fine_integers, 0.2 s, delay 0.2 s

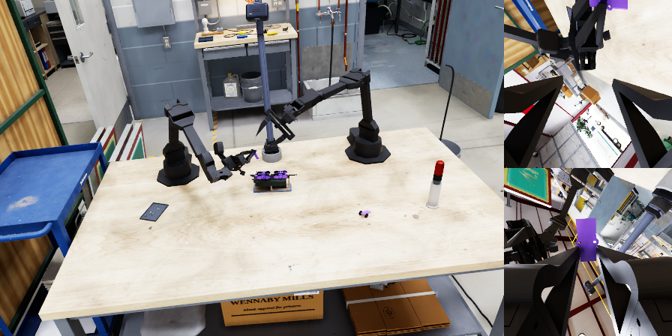R 283 -103 205, -58 80 14, -71 -42 -56, 19. L 339 -55 284, 33 -80 -51, 38 60 -70, 60. Camera 1719 -132 1003, -85 1 -52, 7 99 -9
28334,-10338,20483,-15417,2600,12938,1875,33872,-5539,28381,2679,23592,-11872,5980

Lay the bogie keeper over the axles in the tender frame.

33568,-10756,24711,-11715,3127,12453,1671,33938,-5538,28344,2651,23569,-11878,5980
